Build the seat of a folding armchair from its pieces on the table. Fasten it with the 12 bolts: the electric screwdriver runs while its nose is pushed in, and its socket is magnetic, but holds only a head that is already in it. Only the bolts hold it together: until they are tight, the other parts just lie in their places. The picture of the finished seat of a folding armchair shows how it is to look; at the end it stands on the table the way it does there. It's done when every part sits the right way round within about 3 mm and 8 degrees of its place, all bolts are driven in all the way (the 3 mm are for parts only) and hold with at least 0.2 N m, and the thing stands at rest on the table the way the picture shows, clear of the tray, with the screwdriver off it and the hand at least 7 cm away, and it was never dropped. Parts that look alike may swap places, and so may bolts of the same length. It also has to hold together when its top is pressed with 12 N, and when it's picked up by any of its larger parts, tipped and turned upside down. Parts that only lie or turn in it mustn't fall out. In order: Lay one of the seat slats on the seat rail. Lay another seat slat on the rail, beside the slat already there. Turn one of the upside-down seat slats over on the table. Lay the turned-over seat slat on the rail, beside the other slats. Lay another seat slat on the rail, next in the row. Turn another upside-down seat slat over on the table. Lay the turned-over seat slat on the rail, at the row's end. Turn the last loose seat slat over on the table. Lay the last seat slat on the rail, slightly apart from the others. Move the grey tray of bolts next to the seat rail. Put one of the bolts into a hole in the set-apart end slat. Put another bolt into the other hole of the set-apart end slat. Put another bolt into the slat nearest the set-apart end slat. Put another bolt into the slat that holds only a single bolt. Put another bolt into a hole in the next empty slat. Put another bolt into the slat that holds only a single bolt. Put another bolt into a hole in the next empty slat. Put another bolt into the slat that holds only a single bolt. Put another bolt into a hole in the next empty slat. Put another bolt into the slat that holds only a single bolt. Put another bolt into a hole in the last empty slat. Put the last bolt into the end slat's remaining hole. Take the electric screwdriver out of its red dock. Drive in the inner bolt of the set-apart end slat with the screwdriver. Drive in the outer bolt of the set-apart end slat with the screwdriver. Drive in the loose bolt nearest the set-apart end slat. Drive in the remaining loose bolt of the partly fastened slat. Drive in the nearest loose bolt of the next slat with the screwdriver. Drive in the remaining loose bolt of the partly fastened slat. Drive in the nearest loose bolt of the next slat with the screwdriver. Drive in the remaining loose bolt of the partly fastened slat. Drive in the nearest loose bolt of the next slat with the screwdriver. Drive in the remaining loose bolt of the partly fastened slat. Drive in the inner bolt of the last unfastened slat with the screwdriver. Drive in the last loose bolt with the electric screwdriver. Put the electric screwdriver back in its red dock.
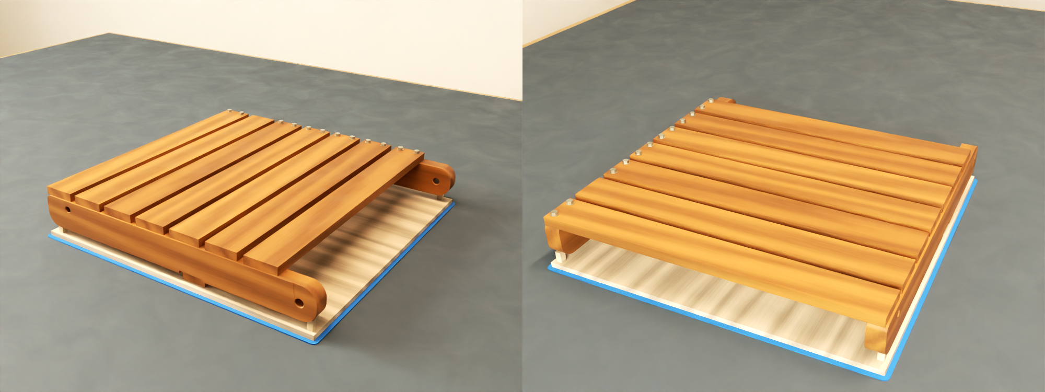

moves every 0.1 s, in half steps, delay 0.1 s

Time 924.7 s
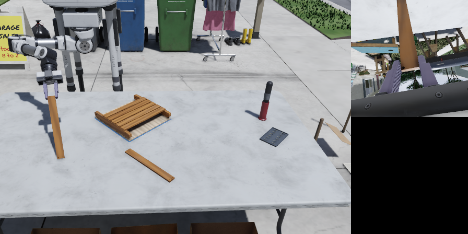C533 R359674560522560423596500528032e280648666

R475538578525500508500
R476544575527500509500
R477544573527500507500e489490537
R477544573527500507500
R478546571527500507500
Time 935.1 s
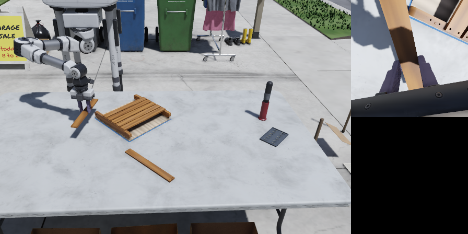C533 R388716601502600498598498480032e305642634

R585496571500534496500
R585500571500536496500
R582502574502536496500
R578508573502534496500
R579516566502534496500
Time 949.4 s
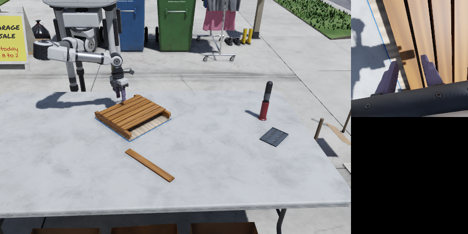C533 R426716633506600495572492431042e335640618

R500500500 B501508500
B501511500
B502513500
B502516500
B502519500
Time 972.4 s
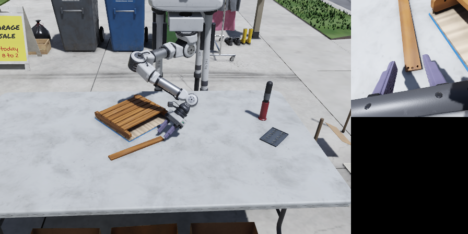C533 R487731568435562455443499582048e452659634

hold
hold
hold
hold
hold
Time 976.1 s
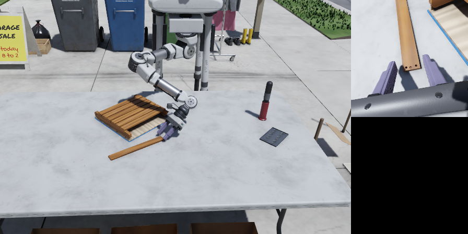C533 R485734568435562455443500582048e452660634

R501512498500500500500
hold
R498504499
hold
R500502500500500500472
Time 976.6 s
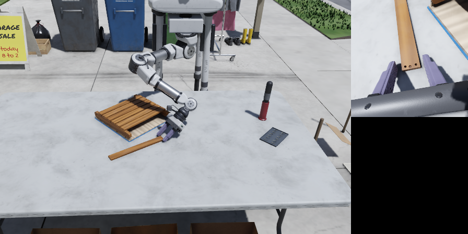C533 R485736568435562456443500582048e452662634

R500500500
hold
hold
hold
hold
hold
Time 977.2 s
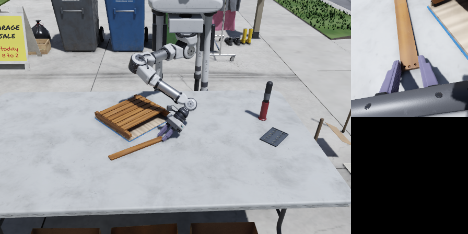C533 R485736568435562456443500582032e452662634

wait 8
R498494499
R498486499
R500472500501500498500
R502460501
R503448503502500494500
R503438503502500490500
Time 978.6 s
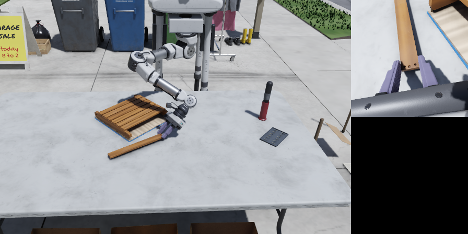C533 R485729568436563456443500582032e450657636

R507428499504502484500
R514422493508502480500
R521416491510502476500
R526408493509502471500
R535404493512502466500
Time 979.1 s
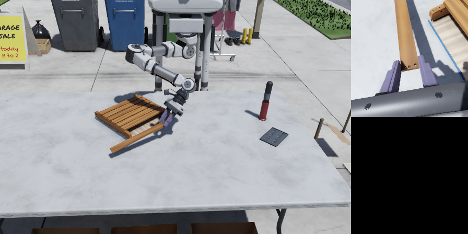C533 R489709567448577462445505583032e446648642

R539402490512502464500
R543404489516504461500
R547406491517504457500
R554408489518504456500e519472486
R560410490520504452500e525462482
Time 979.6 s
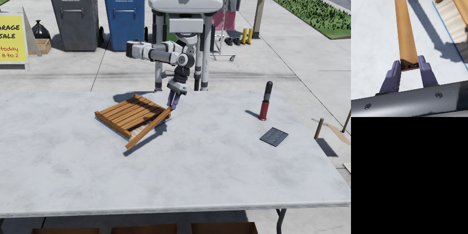C533 R499685565476593474450511586032e448644641

R572414488524506445500
R581422486527506440500
R589438482531508435500
R591452483535508430500
R590476485537506429500
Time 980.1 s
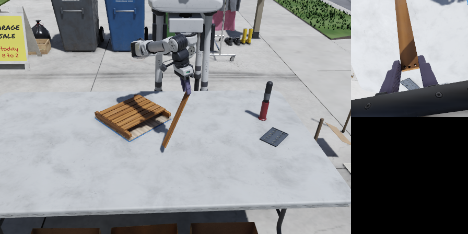C533 R519663562527596497462513592032e457642632

R583500486539506431500
R565522490534506443500
R542534493527504455500
R520538497516502472500
R509538499508500486500
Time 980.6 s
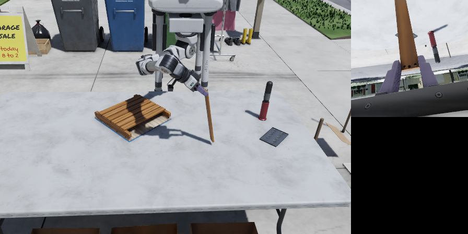C533 R538665558576561522472501596032e464665624

R502526501504500495500
R500514500
R500504500500500500500
hold
hold
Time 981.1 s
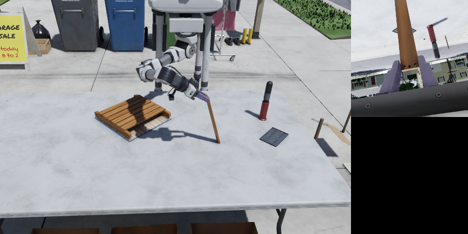C533 R539670558578557523472500596032e464668624

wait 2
R494502500
R483506495
R465510490
R444514484
R426518481498500504500
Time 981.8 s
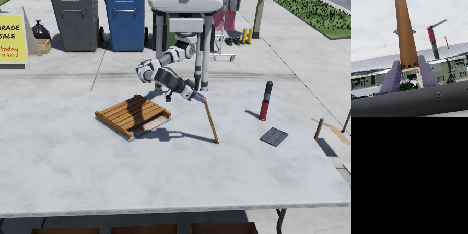C533 R532672556579557523472500596032e463668625

R418524478495500511500
R421528477495500517500
R424530476494500521500
R426534474493500523500
R425536476494500526500
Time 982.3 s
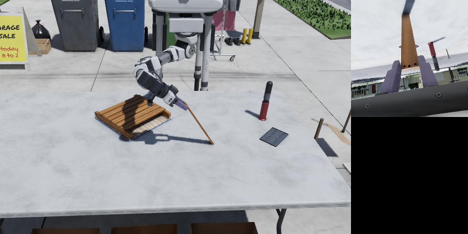C533 R511679550570568521472500596032e462663625

R425540476493500527500
R425544476491500529500
R428550480491500529500
R434556482492502529500
R438562483492502529500
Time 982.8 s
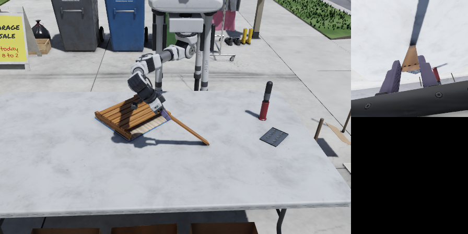C533 R492692544551585515472500596032e463659624

R444568484490500530500
R450572484490500530500
R455576488490500530500
R461580491492500531500e487528512
R467584491492500531500
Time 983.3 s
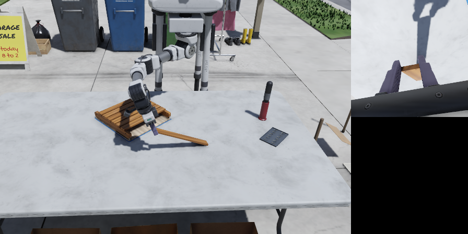C533 R479709541528596508472500596032e461661626

R476584490492500531500
R485578494491500529500
R493574497492500525500
R496562498495500517500
R498546499495500511500
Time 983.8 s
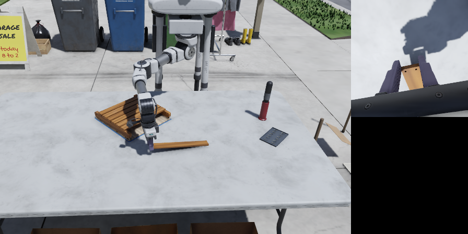C533 R474732539503600501472500596032e459669628

R497532501497500507500
R498522499
R496514498
R498508499
hold
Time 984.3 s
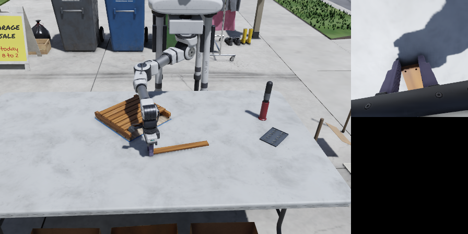C533 R474737539500600500472500596032e459672628

R500500500500500500515
R500500500500500500514
hold
hold
hold
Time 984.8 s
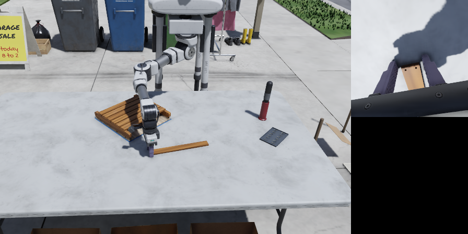C533 R474737539500600500472500596046e459672628

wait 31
R502498501
R504496500
R519494506
R539494511
R560494518
R576496524
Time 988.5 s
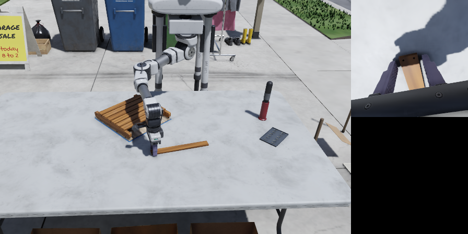C533 R482736541500600500472500596046e458671629

R586498528
R589498530
R586498528
R577498527
R560498522
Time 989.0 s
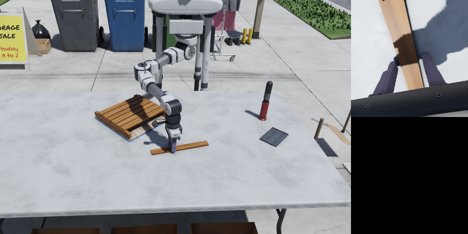C533 R504735549499600500472500596046e459671627

R542500513
R526500506
hold
hold
hold
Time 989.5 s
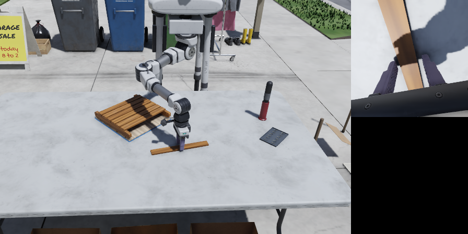C533 R510735551500600500472500596046e461671626

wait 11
R500502500
R499504497500498500500
R500506496
R502506496
hold
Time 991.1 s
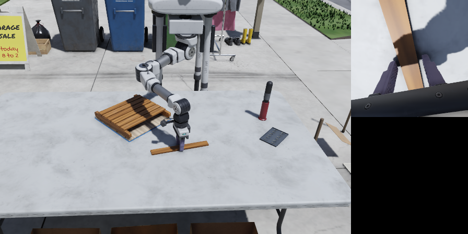C533 R510736551500600500471500596046e461671626

hold
R500500500500500500474
hold
hold
hold
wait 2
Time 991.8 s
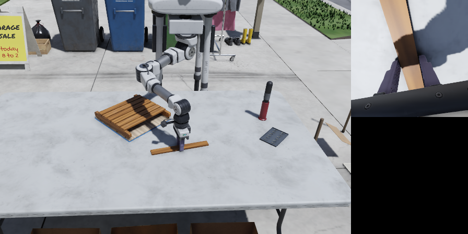C533 R511737550500600500471500596033e461671626

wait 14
R497494501
R496484505500498500500
R489468511500496500500
R478454523502492501500
R463446537502486501500
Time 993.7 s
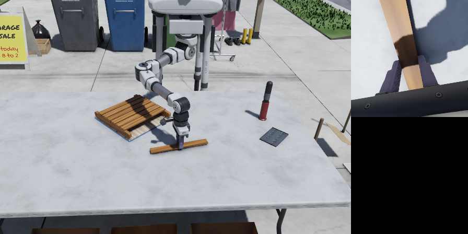C533 R509733551500600500470500595032e460669627

R447450550503480503500
R437458561504478502500
R429468568504476502500e441488567
R427476574504474502500
R429484575506474502500
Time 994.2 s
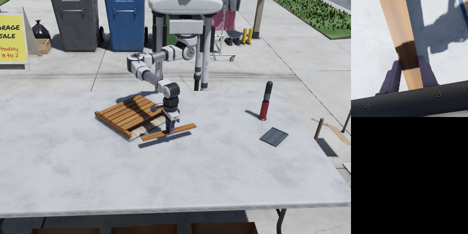C533 R495721565498600501453498588032e446663640

R431492575506474502500
R428498577504474502500
R429504573504476502500
R438514561504480502500
R456518545504484502500
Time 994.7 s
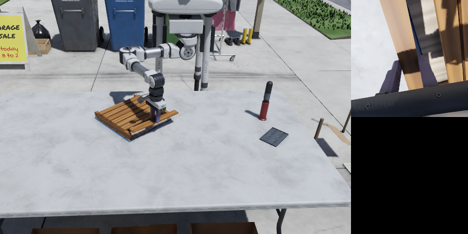C533 R476719585496600503434495575032e434661662

R473516524
R487512510502496501500
hold
hold
hold
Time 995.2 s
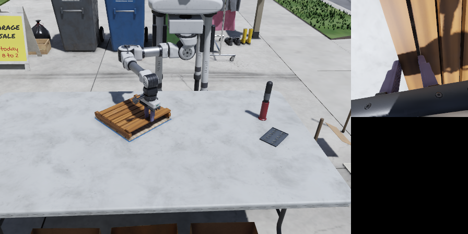C533 R469723592495600505428493569032e431662669

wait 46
R497502501
R497506501
R500508500498500499500
R500506500
R500504500
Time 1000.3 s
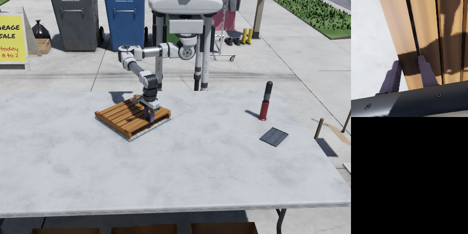C533 R469724592495600504428493569032e431663670

hold
R500502500
R500502500
hold
hold
hold
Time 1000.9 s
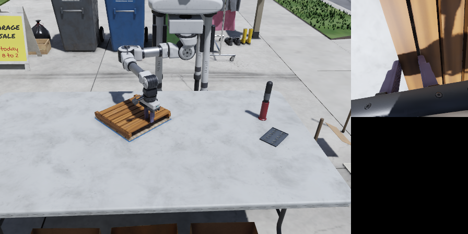C533 R469725592495600504428493569032e431663670

hold
hold
R500500500500500500514
R500500500500500500510
hold
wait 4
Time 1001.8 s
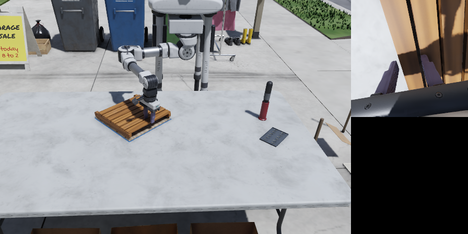C533 R469725592495600504428493569042e431663670

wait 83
R500498500
R500488500
R500478500
R500472500
R500468500e500492500
R500472500
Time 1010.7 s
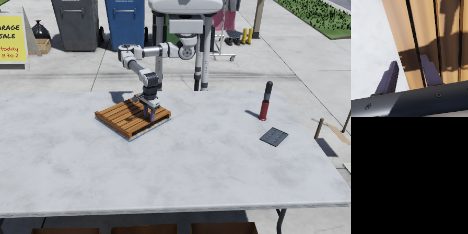C533 R469721592495600504428494569042e431661670

R500480500
R500490500
hold
hold
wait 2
B501498500
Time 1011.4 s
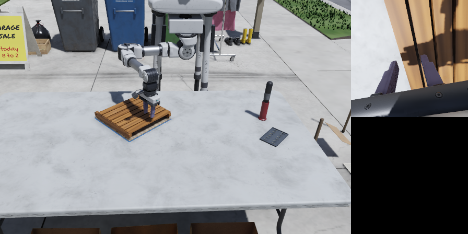C533 R469716592495600504428493569042e431660670

B505491500
B510481500
B515472500
B518468500
B519467500
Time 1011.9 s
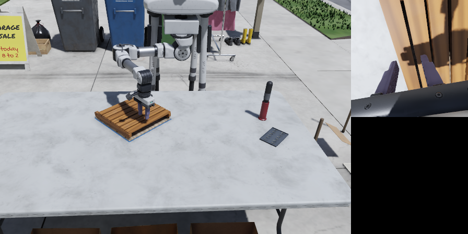C533 R459716585495600504428493569042e421660664

B517469500
B514475500
B509483500
hold
R502498501500500500500
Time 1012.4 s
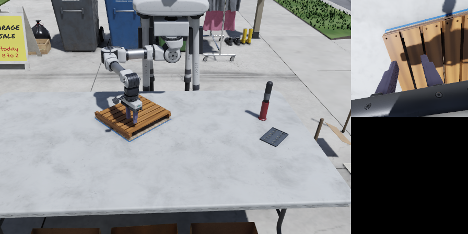C533 R447716578495600504428493569042e409660656

hold
hold
hold
hold
hold
hold
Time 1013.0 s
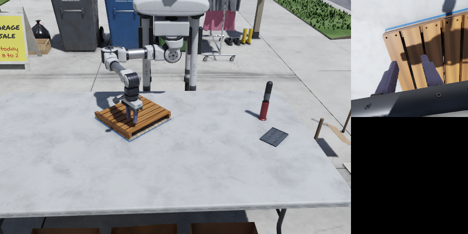C533 R448716578495600504428493569042e410660657

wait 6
R502500501
R513498499
R529496499500500500540
R555496498500500500540
R578496499500500500540
R593494499498500499540
